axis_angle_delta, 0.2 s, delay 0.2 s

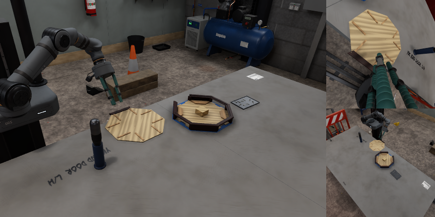R 220 441 84, 61 0 -79, 79 -4 61, 36. Base. Camera 1184 -114 715, -63 58 -52, 66 75 4

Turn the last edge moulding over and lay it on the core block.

position: -2.4 1.1 -1.1; rotation: 0.54 -0.67 -0.51 29.1; gripper: 3.7
base: 0.0 0.0 0.0
